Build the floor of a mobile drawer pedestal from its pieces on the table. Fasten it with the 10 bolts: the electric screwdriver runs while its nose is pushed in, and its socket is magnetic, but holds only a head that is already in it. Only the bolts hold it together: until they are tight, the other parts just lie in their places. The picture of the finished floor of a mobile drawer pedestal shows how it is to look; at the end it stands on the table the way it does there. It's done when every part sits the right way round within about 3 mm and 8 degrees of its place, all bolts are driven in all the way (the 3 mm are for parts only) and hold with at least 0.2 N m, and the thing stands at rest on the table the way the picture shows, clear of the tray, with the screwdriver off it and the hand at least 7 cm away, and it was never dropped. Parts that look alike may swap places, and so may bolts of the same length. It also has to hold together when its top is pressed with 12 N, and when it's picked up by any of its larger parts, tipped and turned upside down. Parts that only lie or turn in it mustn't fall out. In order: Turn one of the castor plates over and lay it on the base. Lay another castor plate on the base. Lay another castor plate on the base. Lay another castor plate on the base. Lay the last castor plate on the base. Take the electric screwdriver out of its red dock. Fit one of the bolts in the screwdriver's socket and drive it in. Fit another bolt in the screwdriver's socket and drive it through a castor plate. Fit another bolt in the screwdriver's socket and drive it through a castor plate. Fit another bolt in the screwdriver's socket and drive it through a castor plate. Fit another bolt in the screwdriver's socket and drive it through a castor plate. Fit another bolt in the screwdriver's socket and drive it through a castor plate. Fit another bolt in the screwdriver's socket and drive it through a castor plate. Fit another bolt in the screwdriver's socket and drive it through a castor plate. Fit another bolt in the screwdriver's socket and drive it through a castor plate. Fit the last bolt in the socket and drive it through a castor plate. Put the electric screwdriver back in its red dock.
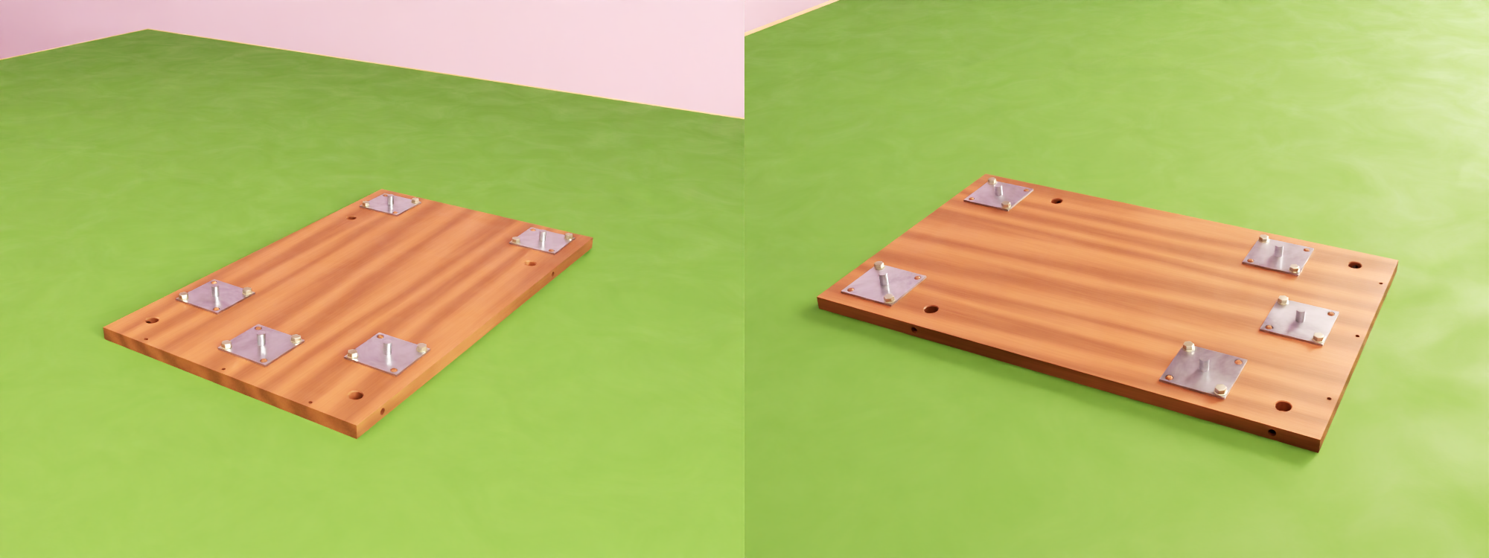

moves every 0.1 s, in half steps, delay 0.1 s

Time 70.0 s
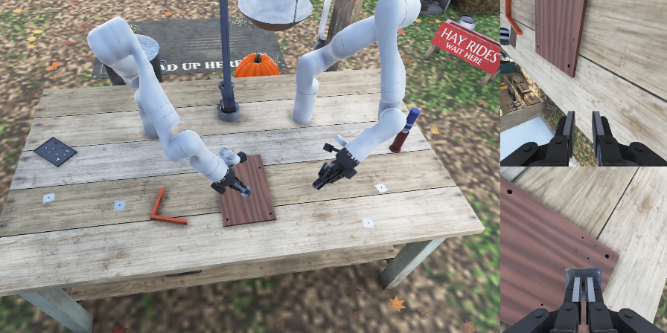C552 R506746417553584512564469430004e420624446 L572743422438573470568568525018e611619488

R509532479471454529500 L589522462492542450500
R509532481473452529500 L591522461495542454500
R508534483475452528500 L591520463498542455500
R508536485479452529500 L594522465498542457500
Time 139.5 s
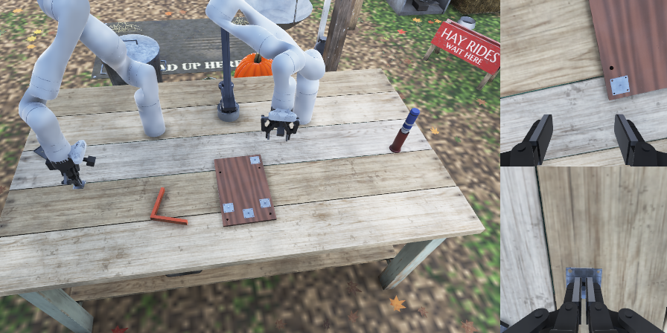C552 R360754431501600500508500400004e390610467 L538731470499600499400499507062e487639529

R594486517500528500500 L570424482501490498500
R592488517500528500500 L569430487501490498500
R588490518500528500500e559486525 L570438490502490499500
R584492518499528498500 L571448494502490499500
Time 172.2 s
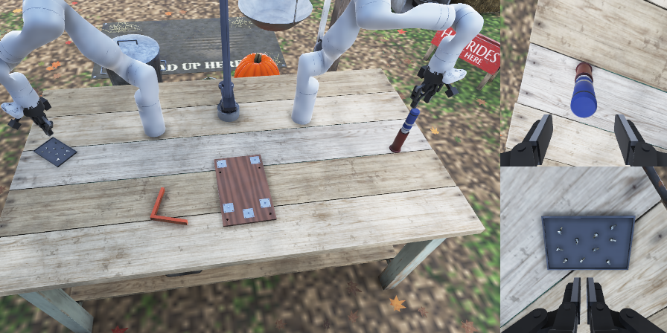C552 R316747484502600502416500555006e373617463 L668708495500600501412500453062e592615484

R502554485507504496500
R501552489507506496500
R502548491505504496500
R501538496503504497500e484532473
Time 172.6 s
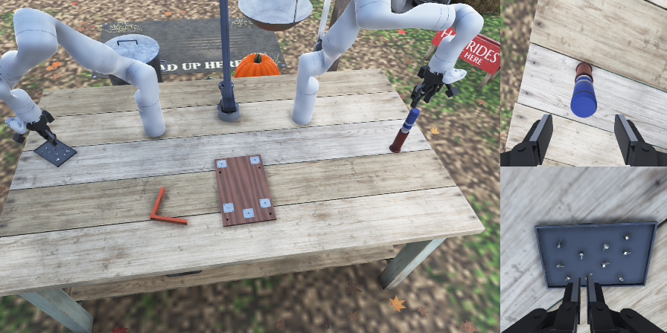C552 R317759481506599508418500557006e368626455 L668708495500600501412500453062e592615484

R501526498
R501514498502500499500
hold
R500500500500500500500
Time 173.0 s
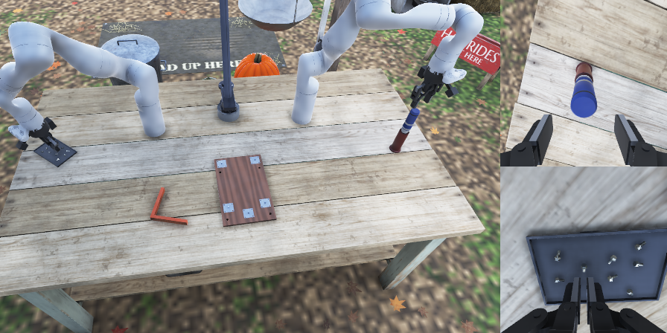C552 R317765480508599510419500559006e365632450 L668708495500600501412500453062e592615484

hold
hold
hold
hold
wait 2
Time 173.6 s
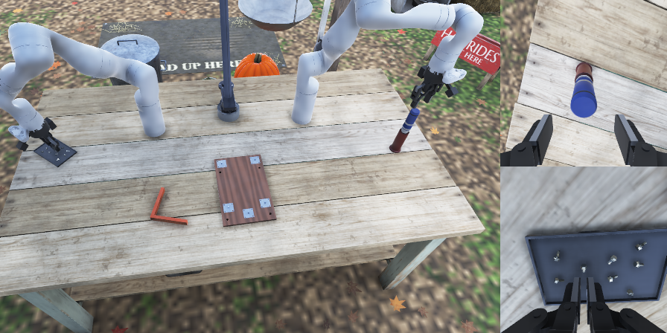C552 R317765480508599510419500559006e365632450 L668708495500600501412500453062e591615484

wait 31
R500502500 L500502500
R500504500 L500514500
R502508499 L498526501
R500510500 L501536502
R500510500 L501540502
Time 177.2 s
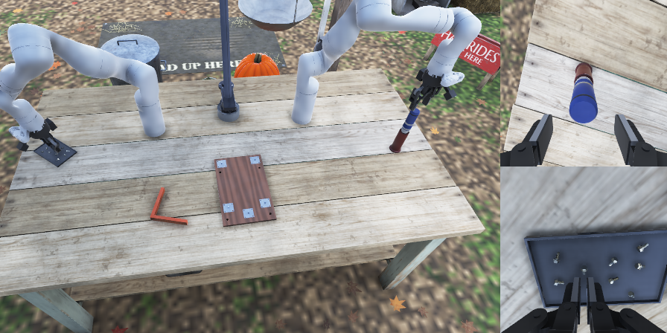C552 R317766480508599510419500559006e365632450 L668712495500600501412500453062e592615483

R500508500 L501538502
R500508500 L498534501
R501508502 L500528500
R501506502 L500524500
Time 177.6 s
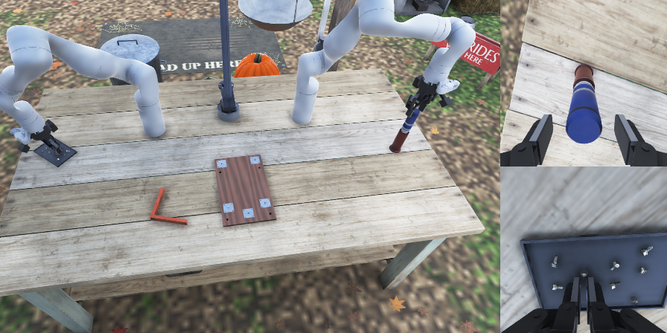C552 R317768480508599510419500559006e363633450 L668720495500600501412500453062e594617481

R500504500 L500520500
R500504500 L499518498
R500504500 L499514498
R500504500 L500510500
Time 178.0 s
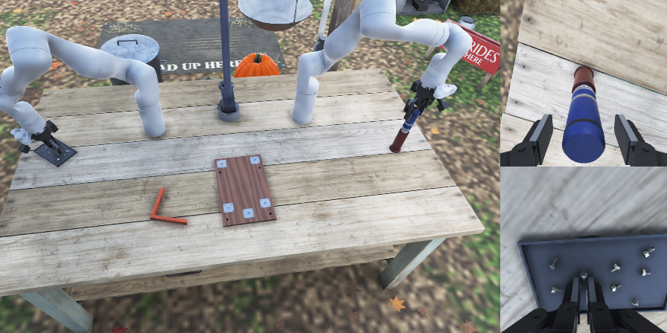C552 R317769480507599510419500559006e363634450 L668724495500600501412500453062e595619480

L500506500
L500504500
R500506500
hold
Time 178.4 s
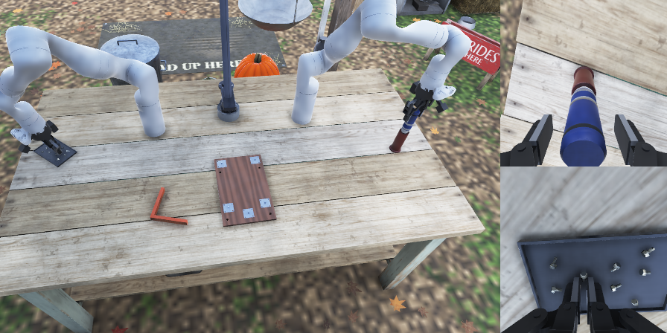C552 R317769480507599510419500559006e363634450 L668726495500600501412500453062e596619479

L500500500500500500460
L500500500500500500460
L500500500500500500460
L500500500500500500461
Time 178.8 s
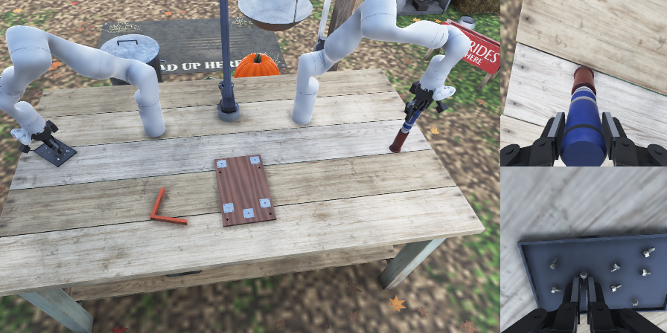C552 R317769480507599510419500559006e363634450 L668726495500600501412500453034e596619479

hold
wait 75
R500506500500500500495
hold
hold
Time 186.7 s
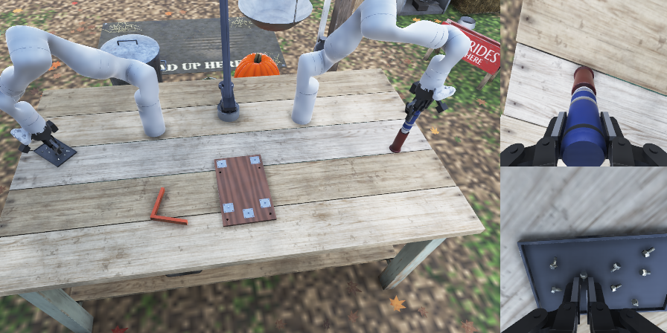C552 R317769480507599510419500559006e363634450 L668726495500600501412500453034e596619479

hold
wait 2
R500502500 L500496500
R500492500 L500486500
R503478497501496498500 L500470500
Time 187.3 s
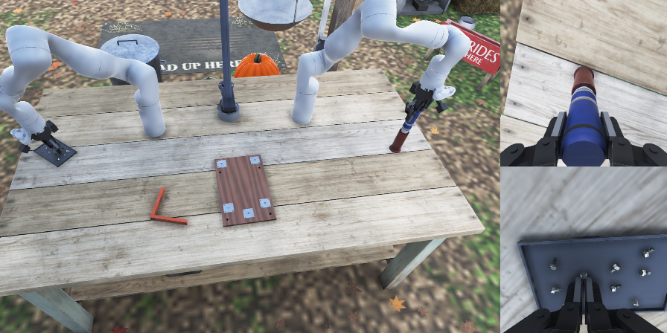C552 R317769480507599510419500559002e363634450 L668726495500600501412500453034e596619479

R510458491501488496500 L500448500
R526452480500478492500 L500434500
R547456468499474490500 L501420498
R566466454499472490500e562474497 L504410499
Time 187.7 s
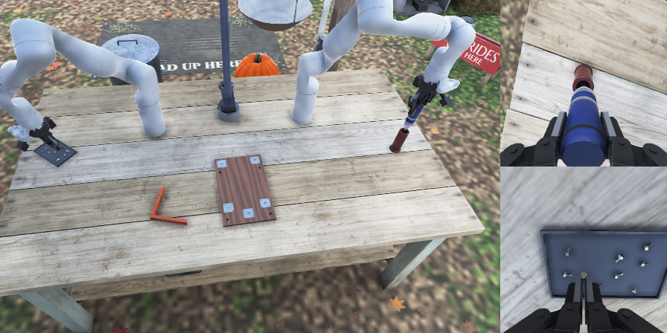C552 R319762479509599511416502554002e368629452 L668718495500600501412500453034e593616482

R580474444499472490500 L502404499
R585482442501472487500 L493410498499504502500
R585486442500470485500 L472420489499514502500e471478529
R585486442498468486500 L448440484499524502500
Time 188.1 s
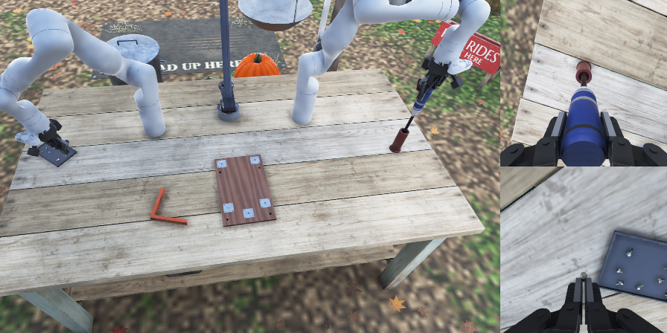C552 R336755467515598512406510533002e381623452 L668697494500600501411500454034e590612489

R584486445496468487500 L429468477499532502500
R585486447496470487500 L418492474499536504500
R588486450496468485500e543488506 L412504469497538505500
R593486453494468485500 L413506471497542505500
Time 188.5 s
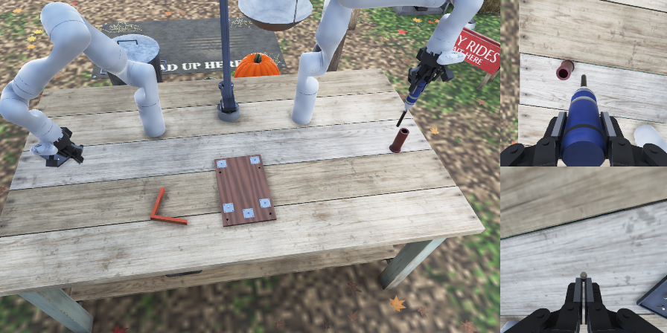C552 R354752455521597514402519510002e392619453 L654689490498600500403498474034e577605498

R594488457494468485500 L413504473497544505500
R593492463494466485500 L412504475495546505500
R593492469493466483500 L414504477495548505500
R595494475491468484500e528490511 L417502478495552505500
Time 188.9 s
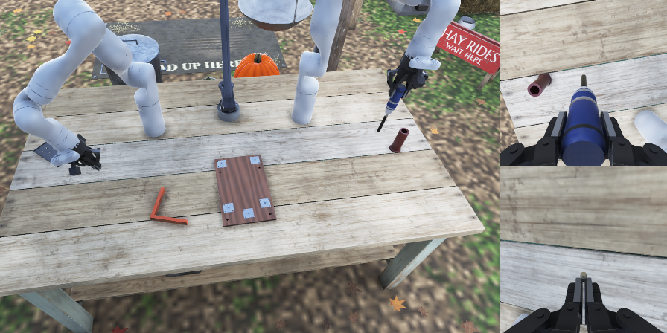C552 R371750446526595516405528488002e401616455 L638690485495600499400495502034e567599514

R598494478491468484500 L417502478493554506500
R601496482491468484500 L417504478491554507500
R601498482491468482500 L418506476491556505500e562500599
R601500483489466482500 L418504476491560505500
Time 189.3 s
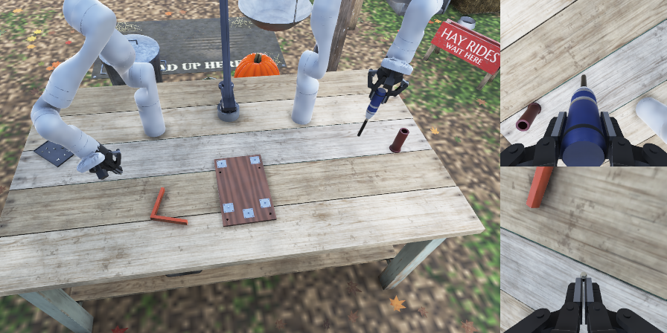C552 R395749440534592518417538460002e407614458 L618692479490599497411493545034e573596538

R601500488489466482500 L418504474488560503500
R602498492489468482500 L418504474487560504500
R600500494487468483500e522498504 L418504474487560504500e528504519
R603500497486468481500 L420504475487560504500
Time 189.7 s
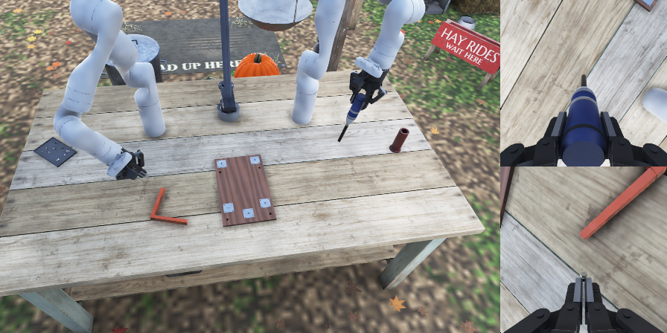C552 R414749437539590520432543440002e411613459 L602693474487599495435495576034e582597549

R603502504486470481500 L418506476487560504500e521502502
R602502506486470481500 L418506476487560504500
R600504507484470482500 L419506478486560502500
R597504505484470482500 L419504479484560502500e515502494
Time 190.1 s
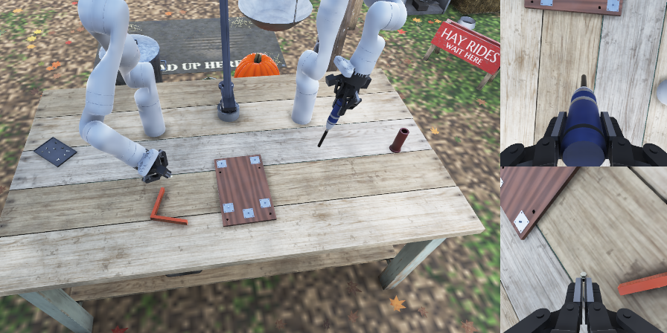C552 R439749437547586522458544421002e415613459 L582695468481598493481503598034e585597549

R598506507484472482500 L418504476482558503500
R600504507484472482500e526510490 L418506474482556503500
R600504509484472482500 L416508474484554501500
R600504509484474482500 L416506474482552501500
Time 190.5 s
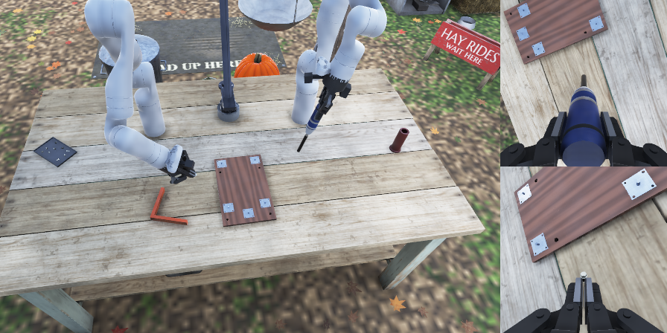C552 R460750439552582524482538409002e420615458 L564697463476597491524515596034e585597546

R600504509484474482500 L416504476482552501500
R600504507483476484500 L418504476484550501500
R593506507483478484500 L418504476484546501500
R587506506485478484500 L422504474484542501500
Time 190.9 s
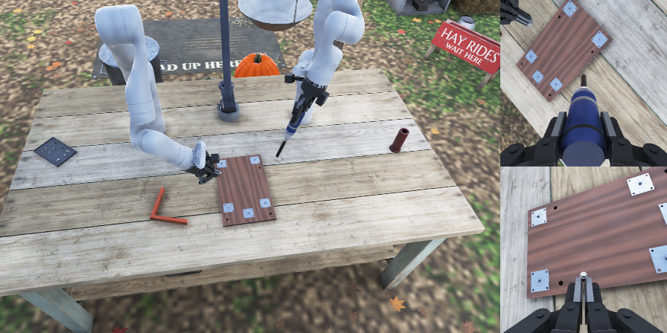C552 R480751440557578526503529404002e425618455 L548698459473596489555524580034e577596540

R574508506485478484500e521522479 L431506476484538501500
R564512507485480484500 L441510477486536502500
R551518502483482484500 L456518484486534502500e448504484
R534522501484482486500 L469524488485532500500
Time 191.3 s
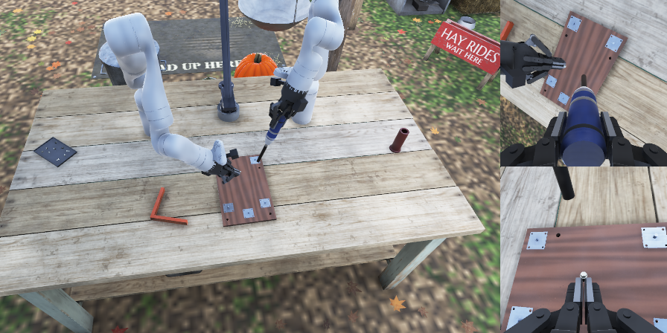C552 R499753442562574527524515404002e430623450 L531700453469594488579533552034e565596536

R515522500485482485500 L484524494487528499500
R502518499488484487500 L496516495490524501500
R498512499491490492500 L503508497494514502500
hold
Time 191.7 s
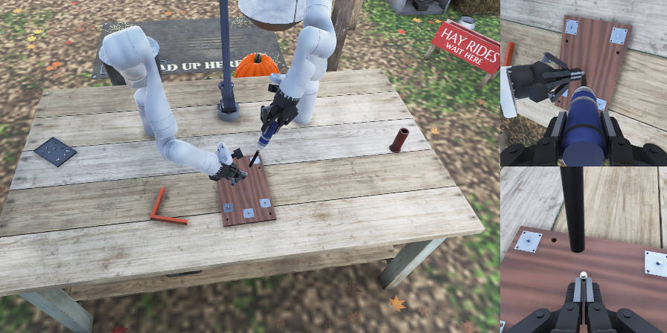C552 R504757443565571528537503407002e428628444 L526705452467593487588536532034e558597533

hold
hold
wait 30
L500500500
L498506499
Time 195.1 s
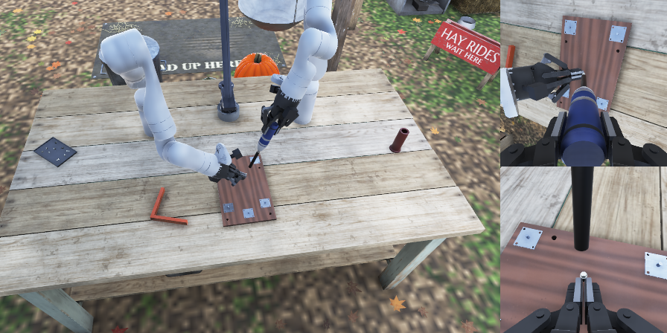C552 R504758443565570528539500408002e428629443 L526706451466593487589537528034e558597533

L495512497
L495516495
L495518495
L495516495
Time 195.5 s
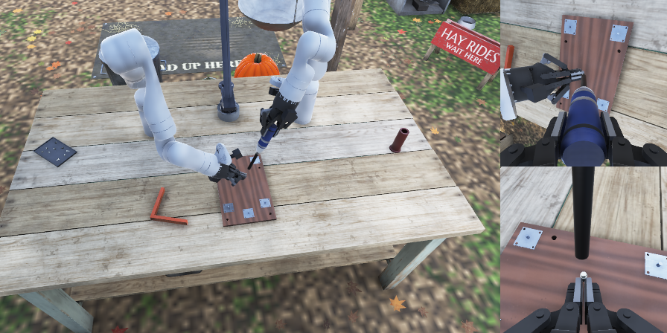C552 R504758443565570528539500408002e428629443 L525708451466593487589537528034e555598531

L495512497
L495510497
L498508499
R500498500 L498506499
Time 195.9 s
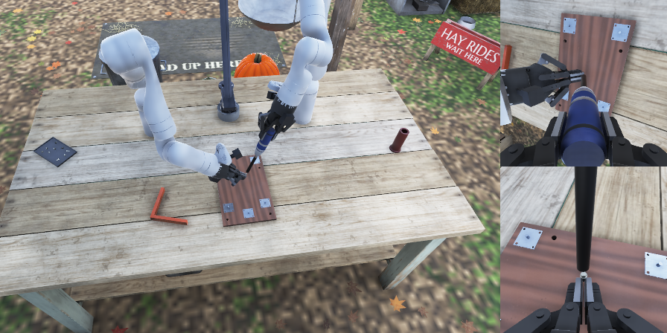C552 R504757443565570528539500408002e428629443 L524711450466593487589537528034e552599529

L498504499
L498504501
L500502500
hold
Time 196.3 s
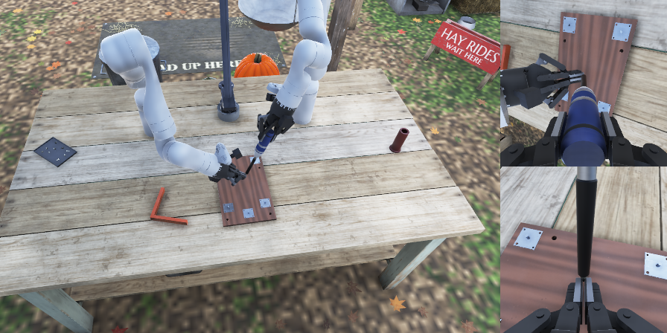C552 R504757443565570528539500408002e428629443 L524713450466593487589537529034e551599528

L499500498
hold
R500500500 L498502501500496500500
L498500501505484503500
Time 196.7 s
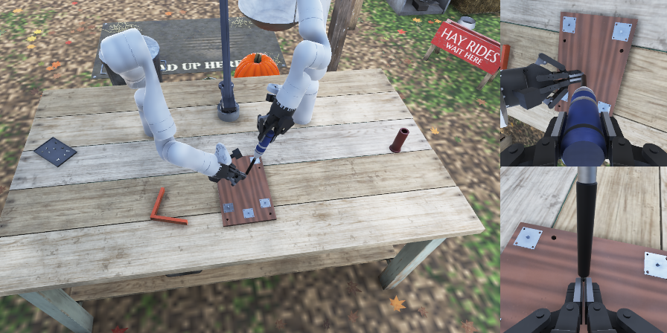C552 R504757442565570528539500408002e428629443 L524713450466593487589537528034e550599528

L498500501512470505500
L499500498516460506500e475506499
L499498498519452507500
L498498501519448507500
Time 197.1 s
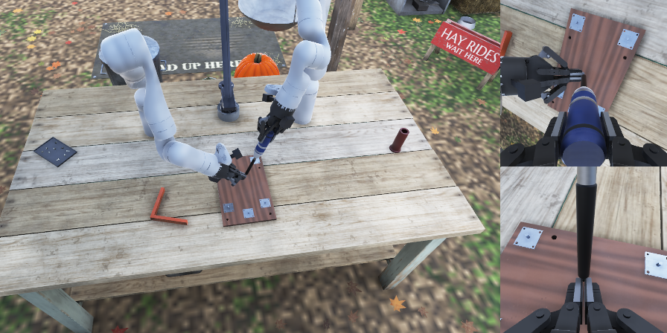C552 R504757442565571528539500408002e428629443 L523713450466593487580536548034e548599528

L498500501519448507500
L500500500519448507500e473508499
L499500498521448507500
L498500499521446507500
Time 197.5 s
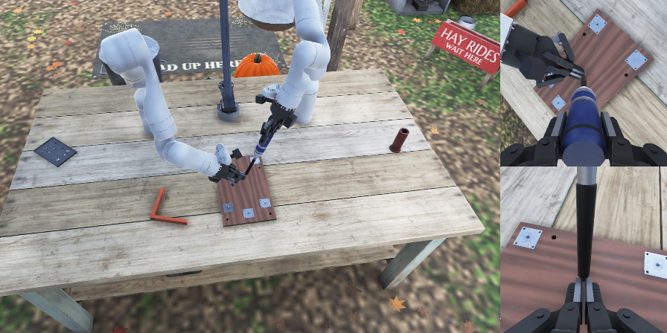C552 R504757442565570528539500408002e428629443 L524713450466593487553530579034e543601528

L500500500521444509500
L500500500519446509500
L500500500519448507500
L500498500516456506500
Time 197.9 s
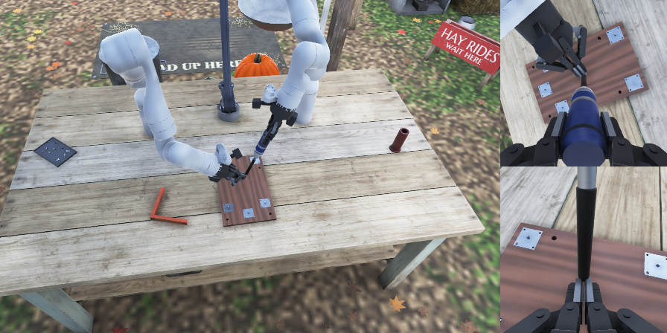C552 R504757442565570528539500408002e428629443 L523714450466593487514519597034e538602528

L500500500514464504500
L500500500505486503500
L500500500496512499500
L500500500489530497500
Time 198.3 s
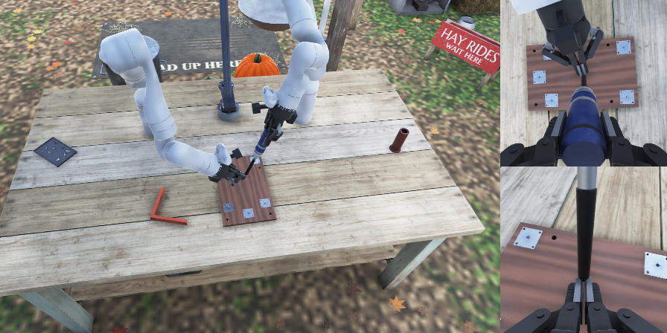C552 R504757442565570528539500408002e428629443 L523714450467593487489510599034e534604528

L500500500486536496500e513496501
L500500500489528497500
hold
hold
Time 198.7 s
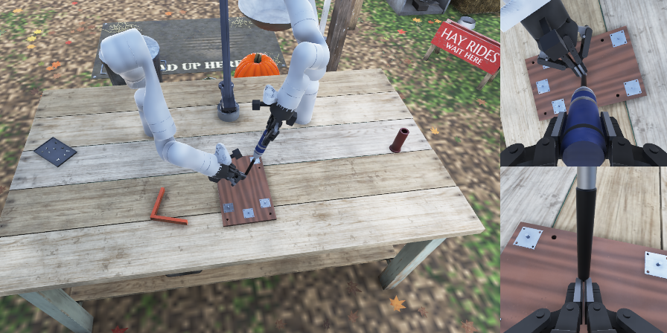C552 R504758442565570528539500408002e428629443 L523714450466593487510517598034e537603528

L500498500500500500500
hold
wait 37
R500500500499500498514
hold
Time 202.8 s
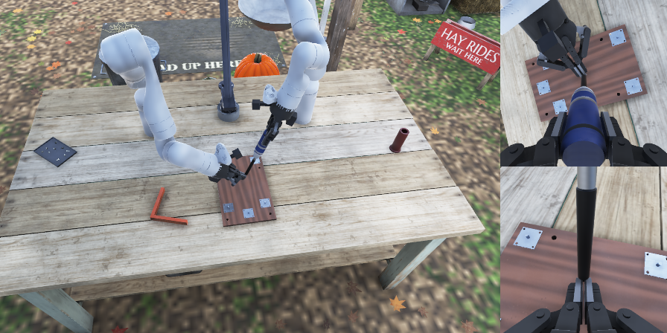C552 R504757442565570528539500408002e428629443 L523714450467593487513518598034e537603528

L500498500
R493494498500500500497 L504490501
R483484492 L507480504
R468476488501500502500 L512472511500500500500
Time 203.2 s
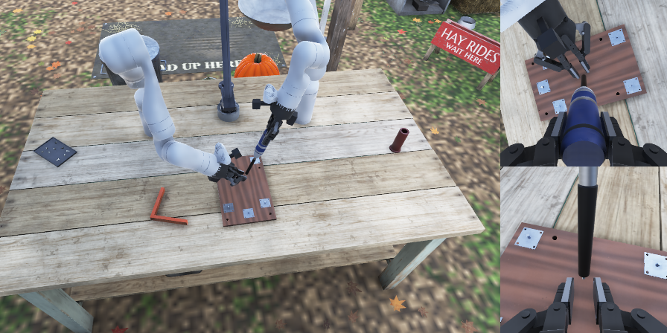C552 R503756442566570528539499408017e427629443 L524713450467593487513518598034e537602529

R451474489 L512472519501500498500
R430478489501502504500 L511480524501500496500
R412486490502502506500 L504490530502500493500
R403492495502502506500e464480519 L502498535504500493500
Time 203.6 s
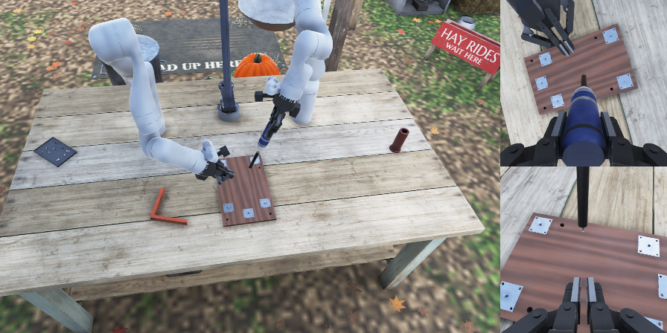C552 R491751440565571527538500408006e421624447 L526708454469594488513517598034e544600534

R399494496502504508500 L497500534504500491500
R399496496503504510500 L495504533505500488500
R398498494503504512500 L492506531505500488500
R396500494504506513500 L490506530504500486500
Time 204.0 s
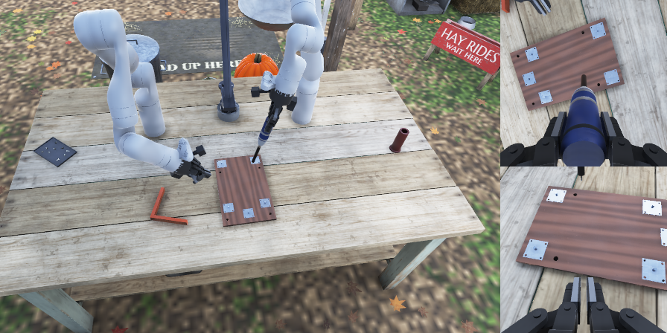C552 R469750439561575526535504407006e413619451 L526709462477597490514513598034e545599540

R394498493504506513500 L488506531506500486500
R392500493502506516500e480488516 L488506531506502486500
R393502495502508516500 L489508528505500488500
R393502495503508518500 L489510528505500488500
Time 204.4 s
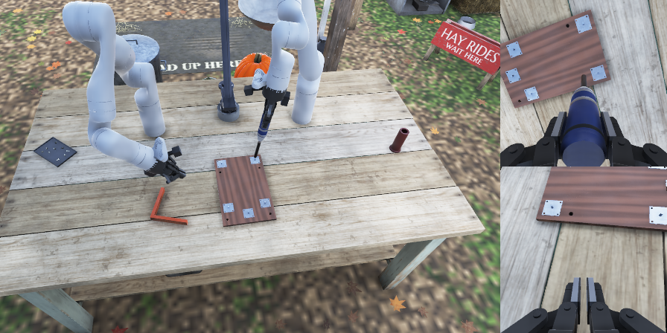C552 R446750438555580524530508405006e406616455 L523710468487599494515508599034e537602545

R391502496503508518500 L491512527504500486500
R393500497503510518500e489492513 L492514529505500488500
R394500499504510520500 L494516529505500488500
R397500504502510520500 L495522524504500491500
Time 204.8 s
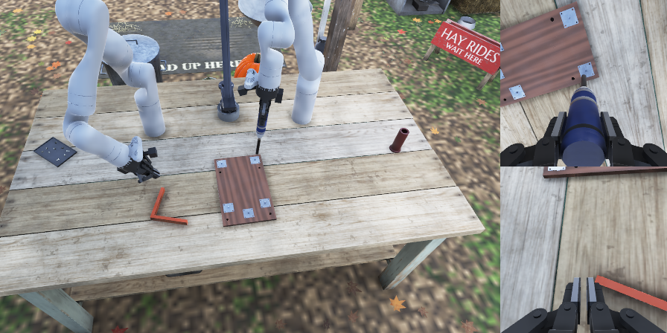C552 R423750438546586522521514403006e402614459 L521713474496600497515503599034e529605549

R397500511502510520500 L495526520504500493500
R398498515502512520500 L496524509503500495500
R398498515500512521500 L496518501
R397500519500512521500e492492515 L498508499
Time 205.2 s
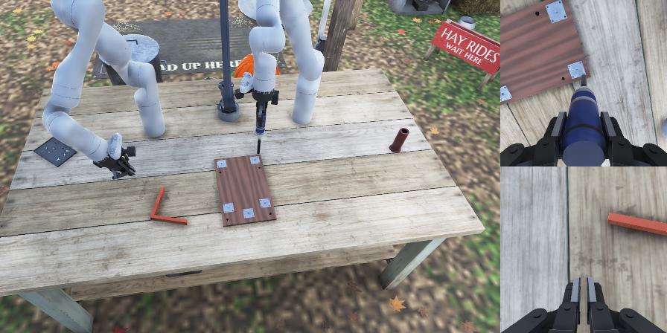C552 R404749440537591520512517402006e399612462 L520718477501600500516500599034e523608550

R398500523499512519500 L498500501500500500500
R399502525499512519500
R400502529500512521500
R401502532499512519500e490496509
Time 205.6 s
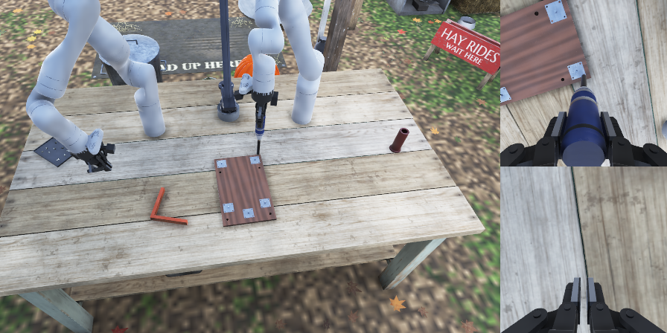C552 R379749445524596516499517401006e395610466 L520720477501600500516500599034e522609550

R402502534497514520500
R403504540497514520500
R404506544497512518500
R406508550497512518500
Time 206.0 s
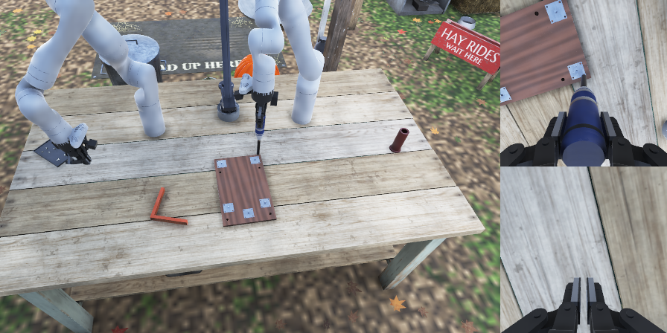C552 R358750454513598512487514402006e391609468 L520720477501600500516500599034e522609550

R409510553497512518500
R410510557496510516500
R411510559498510513500e463506509
R412510556498510513500
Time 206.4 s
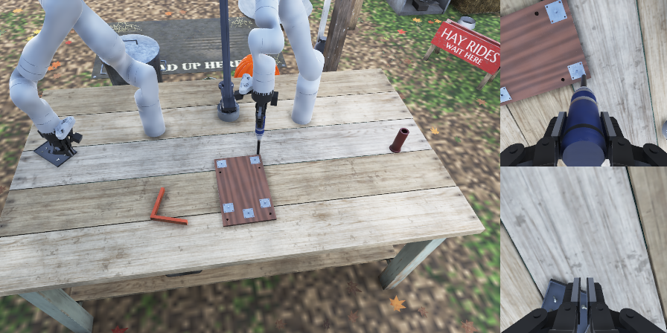C552 R340752464504600509479510403006e384609471 L520720477501600500516500599034e522609550

R415512553496510514500
R418514555496508514500
R422514556497508511500
R431518549496508509500
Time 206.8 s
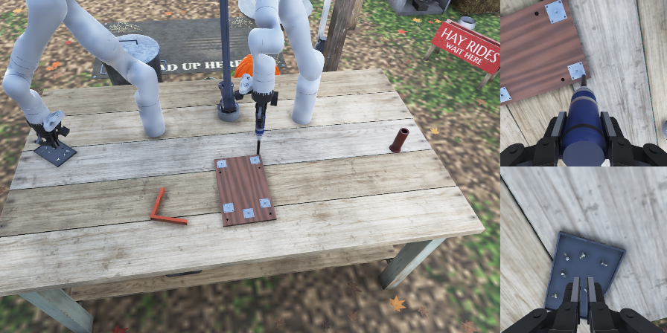C552 R320755477494600507470505405006e374611474 L520720477501600500516500599034e522609550

R441526542496506507500e442512535
R462532526498504507500e446512536
R477532515498504507500
R493530506e473510514
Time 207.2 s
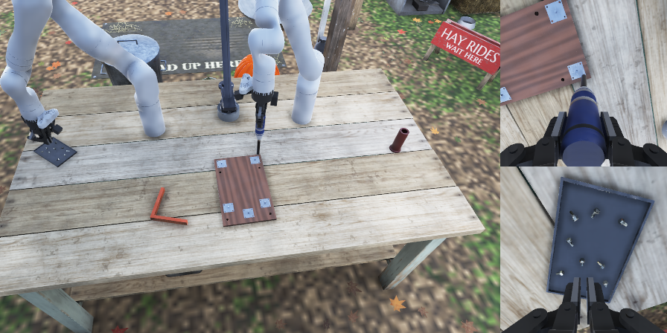C552 R309761485489599505466501406006e361614481 L520720477501600500516500599034e522609550

R499520504499502502500
R502510499
R502504501
hold
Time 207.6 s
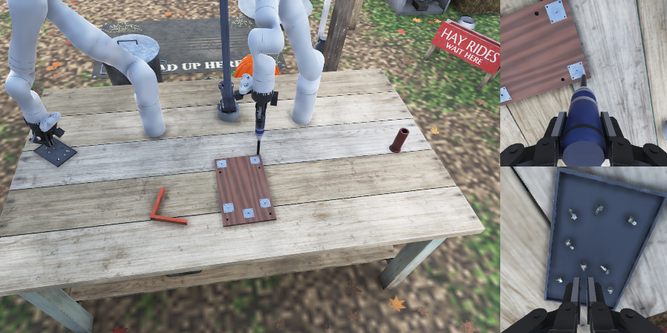C552 R308765486488599505465500406006e357616482 L520720477501600500516500599034e522609550

hold
hold
hold
hold
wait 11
